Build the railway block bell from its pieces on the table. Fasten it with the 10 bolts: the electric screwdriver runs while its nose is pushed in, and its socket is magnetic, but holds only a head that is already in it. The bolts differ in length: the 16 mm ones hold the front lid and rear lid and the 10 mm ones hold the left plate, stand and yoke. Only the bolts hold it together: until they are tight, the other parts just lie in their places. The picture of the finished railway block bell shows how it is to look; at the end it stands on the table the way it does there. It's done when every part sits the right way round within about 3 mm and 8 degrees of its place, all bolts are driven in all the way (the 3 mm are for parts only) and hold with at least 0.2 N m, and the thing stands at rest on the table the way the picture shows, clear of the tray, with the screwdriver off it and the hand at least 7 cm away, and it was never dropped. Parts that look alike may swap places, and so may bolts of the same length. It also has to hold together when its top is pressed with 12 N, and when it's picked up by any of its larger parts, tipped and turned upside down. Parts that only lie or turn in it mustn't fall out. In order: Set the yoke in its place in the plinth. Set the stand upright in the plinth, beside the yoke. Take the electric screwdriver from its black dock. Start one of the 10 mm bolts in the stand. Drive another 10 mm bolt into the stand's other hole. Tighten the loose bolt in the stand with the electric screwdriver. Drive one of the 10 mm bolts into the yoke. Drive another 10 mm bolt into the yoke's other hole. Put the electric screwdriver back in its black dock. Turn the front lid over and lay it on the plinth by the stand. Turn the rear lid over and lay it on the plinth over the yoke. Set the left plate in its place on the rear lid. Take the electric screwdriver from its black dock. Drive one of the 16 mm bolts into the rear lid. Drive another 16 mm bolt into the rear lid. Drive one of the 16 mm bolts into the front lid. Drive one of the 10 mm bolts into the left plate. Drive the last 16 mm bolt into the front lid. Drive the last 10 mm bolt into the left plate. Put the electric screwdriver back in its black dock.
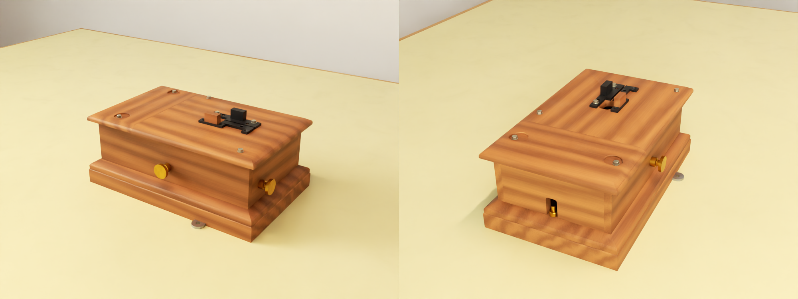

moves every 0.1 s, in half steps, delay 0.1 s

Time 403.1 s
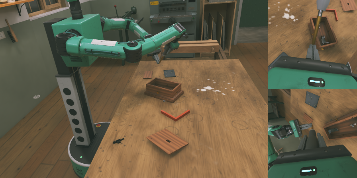C529 R544628603472578556537562431036e486594515 L532659625531575442412501453001e475600739

R496498501
R496498501
hold
hold
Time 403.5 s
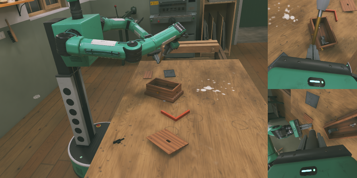C529 R544628602472578556537562431036e486594515 L532659624532575441412501453001e475600739

hold
hold
hold
hold
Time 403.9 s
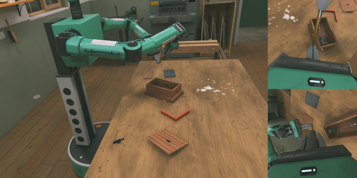C529 R544628602472578556537563431036e486594515 L532659624532574441412501453001e475600739

hold
hold
hold
hold
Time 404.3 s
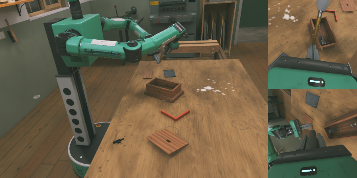C529 R544628602472578556537563431036e486594515 L532659624532574441412501453001e475600739

hold
hold
L498498497500500500514
L498498497500500500511
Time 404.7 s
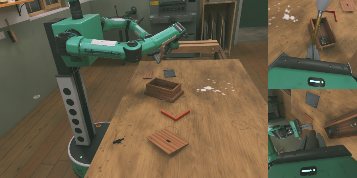C529 R544628602472578556537563431036e486594515 L532659624532574441412501453001e475600739

hold
hold
hold
hold
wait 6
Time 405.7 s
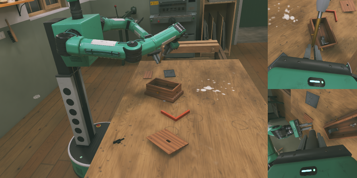C529 R544628603472578556537563431036e486594515 L532659624532574441412500453012e475600739

hold
hold
hold
hold
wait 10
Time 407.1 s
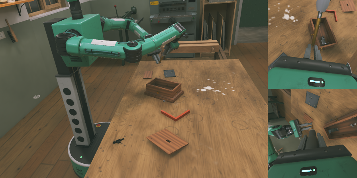C529 R544628602472578556537563431036e486594515 L532659624532574441412500453012e475600739

hold
hold
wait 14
R499494496
R500490493
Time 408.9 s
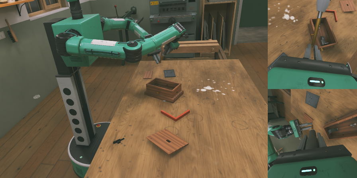C529 R544628603472578556537563431036e486594515 L532659624532574441412500453012e475600739

R499486491499500498500
R495488489495500496500 L496496498
R481496484485500493500 L494492502
R465508481476500487500 L492486506
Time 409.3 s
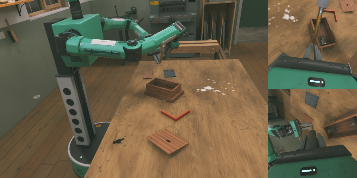C529 R544627601473579554537561430036e486593514 L532659624532574441412500453012e475600739

R446524479465500481500 L486484522504500502500
R433536481457500477500 L479484537511500505500
R427544483451500476500 L470492558519500509500
R429546482451500476500 L461502576528500515500
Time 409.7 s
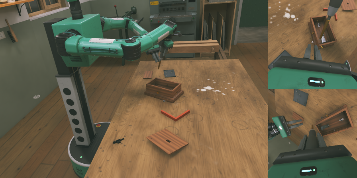C529 R535632598484593534543537418036e484587507 L530656628531577444412501453012e472597742

R441548485459500480500 L453512594537500521500
R454548490470500485500 L448518604543500523500
R471548493481500491500 L448520607546500524500
R482546495492500496500 L450518606546500524500
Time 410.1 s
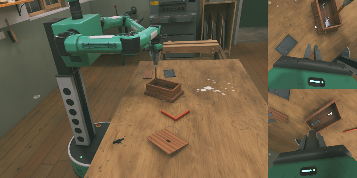C529 R523643595499600504547504412036e484582508 L521659647520591464412501453012e465592747

R491542497 L454516598543500523500
R496534498 L459512585537500521500
R497522500 L469508563528500515500
R497512500 L480504541517500510500
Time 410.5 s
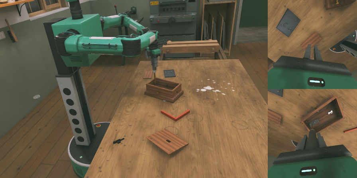C529 R521652595501600501547500411036e485585509 L513662668505600492412501453012e461590750

R497504500 L491500519509500506500
L496498505
hold
hold
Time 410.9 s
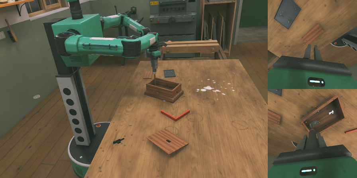C529 R521654595501600501547500412036e485587509 L510663673500600500412500453012e460589750

hold
hold
hold
hold
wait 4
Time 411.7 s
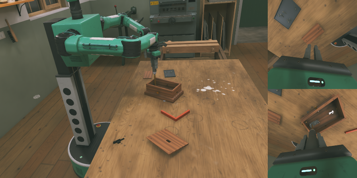C529 R521654595501600501547500412036e485587509 L510663673500600500412500453012e460590750

hold
hold
hold
hold
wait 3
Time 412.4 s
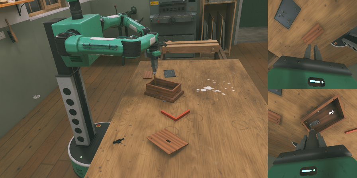C529 R521654595501600501547500412036e485587509 L510663673500600500412500453012e460590750

hold
hold
hold
hold
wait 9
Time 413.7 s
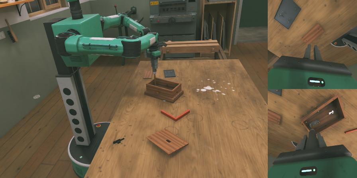C529 R521654595501600501547500412036e485587509 L510663673500600500412500453012e460590750

hold
hold
hold
hold
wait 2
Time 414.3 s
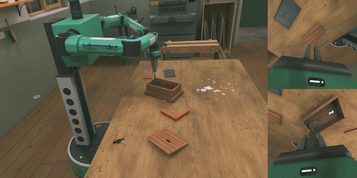C529 R521654595501600501547500412036e485587509 L510663673500600500412500453012e460590750

hold
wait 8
R497498500
R497500500
R498504497
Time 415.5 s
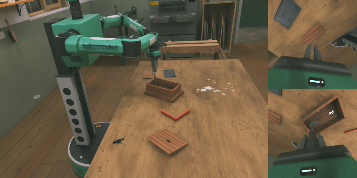C529 R521654595501600501547500412036e485587509 L510663673500600500412500453012e460590750

R499506496
R499506496
R498506497
R496506498
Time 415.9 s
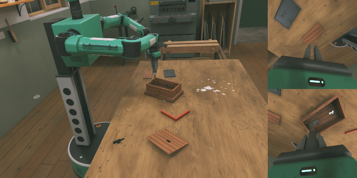C529 R521656594501600501547500412036e485588509 L510663673500600500412500453012e460590750

R496504498
R497502500
R497496500
hold
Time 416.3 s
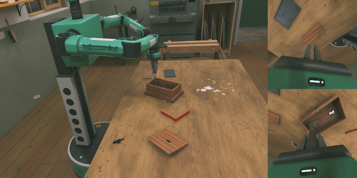C529 R521658594501600501547500412036e485588509 L510663673500600500412500453012e460589750

hold
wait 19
R496498498
hold
R497500500
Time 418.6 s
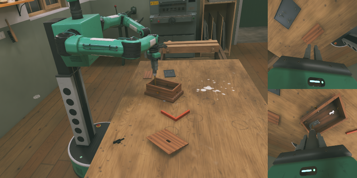C529 R521658595501600501547500412036e485588509 L510663673500600500412500453012e460590750

R497500500
R496498501
hold
R496498501
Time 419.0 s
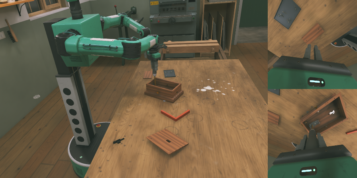C529 R521658595501600501547500411036e485589509 L510663673500600500412500453012e460590750

R496498498
R498500497500500500500
R499498496
hold
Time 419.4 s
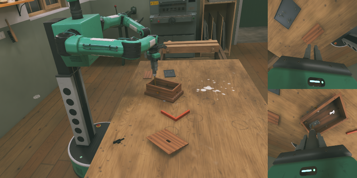C529 R520659595501600501547500412036e485589509 L510663673500600500412500453012e460590750

hold
hold
hold
Re500514503
hold
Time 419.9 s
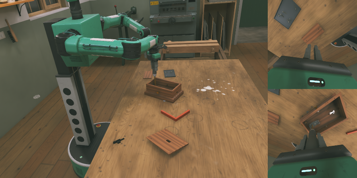C529 R521659595501600501547500412036e484589509 L510663673500600500412500453012e460590750

hold
hold
hold
R497496500497500500500
hold
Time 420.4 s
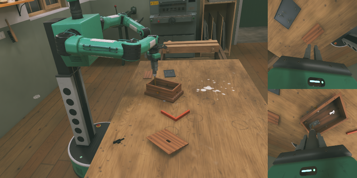C529 R521659595501600501547501411036e484591509 L510663673500600500412500453012e460589750

hold
R498498497
R498500497
R498502497
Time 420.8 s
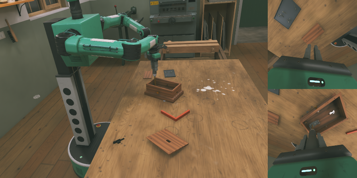C529 R521659595501600500547500412036e484591509 L510663673500600500412500453012e460589750

R498504497
R498506497
R498510497
R498510497
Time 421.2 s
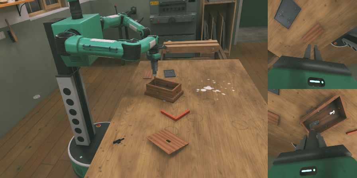C529 R521659595501600501547500412036e484591509 L510663673500600500412500453012e460589750

hold
R498508497
hold
hold
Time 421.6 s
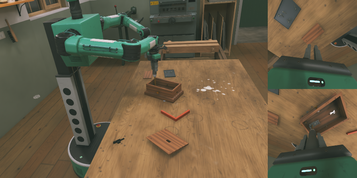C529 R521660595501600501547500412036e484591509 L510663673500600500412500453012e460589750

hold
R499506496
hold
R499508496
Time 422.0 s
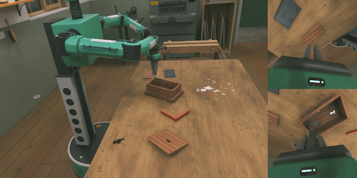C529 R521660595501600501547500412036e484592509 L510663673500600500412500453012e460589750

R498508497
hold
hold
R498506497
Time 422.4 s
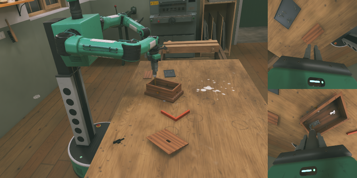C529 R521660595501600501547500412036e484592509 L510663673500600500412500453012e460589750

hold
hold
hold
hold
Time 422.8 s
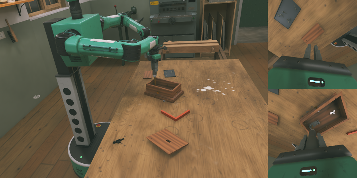C529 R521660595501600501547500412036e484592509 L510663673500600500412500453012e460589750

hold
R498508497
hold
hold
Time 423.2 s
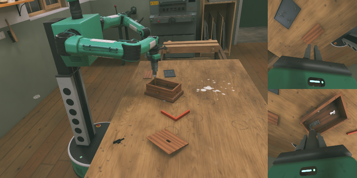C529 R521660595501600501547500412036e484592509 L510663673500600500412500453012e460589750

hold
hold
hold
R498508497
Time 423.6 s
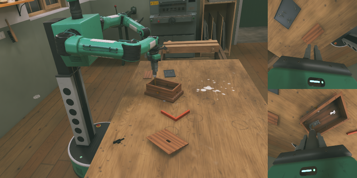C529 R521661595501600500547500412036e484592509 L510663673500600500412500453012e460589750

hold
R498506497
hold
R497506495
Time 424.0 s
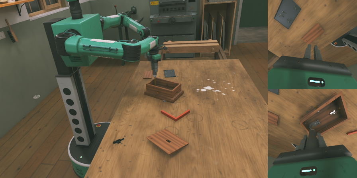C529 R521661595501600500547500412036e484592509 L510663673500600500412500453012e460589750

hold
R498508497
hold
hold
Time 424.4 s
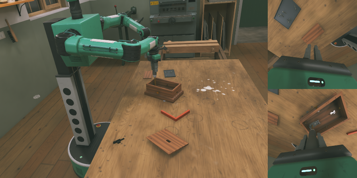C529 R521661595501600501547500412036e484592509 L510663673500600500412500453012e460589750

hold
hold
hold
hold
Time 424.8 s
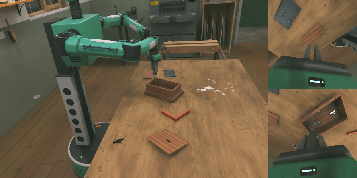C529 R521661595501600500547500412036e484592509 L510663673500600500412500453012e460589750

hold
hold
hold
hold
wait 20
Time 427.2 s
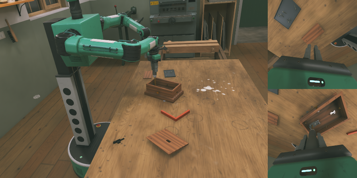C529 R521661595501600500547500412036e484592509 L510663673500600500412500453012e460589750

hold
hold
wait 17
R496504498
R496500498
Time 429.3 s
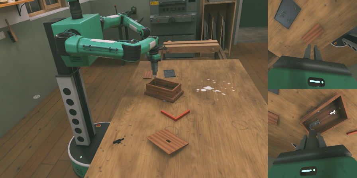C529 R521661595501600500547500412036e484592509 L510663673500600500412500453012e460589750

R498496497
R498490497
R498482497
R496466498
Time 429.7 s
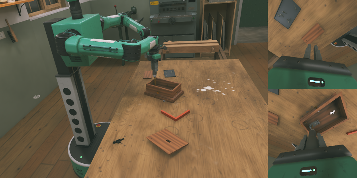C529 R521660595501600500547500412036e484592509 L510663673500600500412500453012e460589750

R496448498
R495440496
R495436486
R490442465
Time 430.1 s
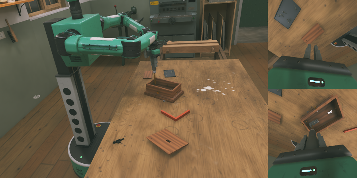C529 R520650594501600500547499412036e485587509 L510663673500600500412500453012e460589750

R484456443
R479472417500498500500
R473480399
R472484390
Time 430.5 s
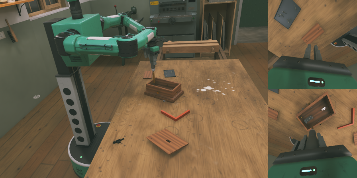C529 R517642581501600500547499412036e481582498 L510663673500600500412500453012e460589750

R474488389500498500500
R474490389
R473492387
R471492389e428494418
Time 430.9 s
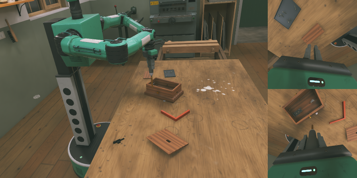C529 R512640558502600500548499412036e469581478 L510663673500600500412500453012e460589750

R469492390 Le503502498
R469492392500498500500
R470492391
R470498387500498503500
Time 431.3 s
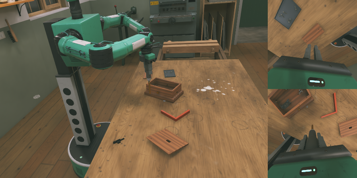C529 R507639538502600500549499413036e453578461 L511662673500600500412500453012e460589750

R474488389
R475486391
R477488390499498498500
R476490385
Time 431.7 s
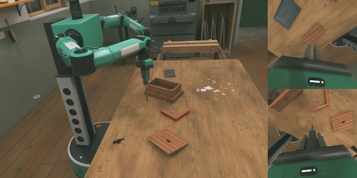C529 R501638512501600500550500413036e435579450 L510663673500600500412500453012e460589750

R473492385
R471490386
R473490387500498500500
R473488387
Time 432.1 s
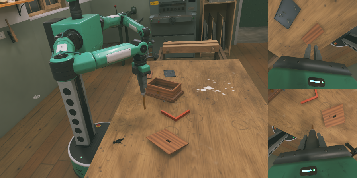C529 R496636489501600500550499414036e416580442 L510663673500600500412500453012e460589750

R471488389
R469490390e440494491
R469492390498498501500
R470494391
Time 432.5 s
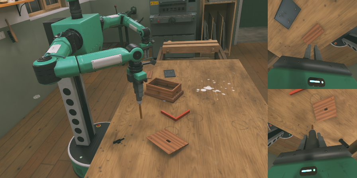C529 R490635465501600501551500414036e401580439 L510663673500600500412500453012e460589750

R470492391
R470488391
R469484392
R472484393499498498500
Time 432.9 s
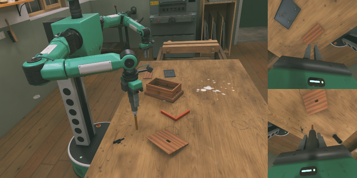C529 R484634442501600501552500415036e391580438 L510663673500600500412500453012e460589750

R472486390
R475490391
R477490394
R479490397498498501500
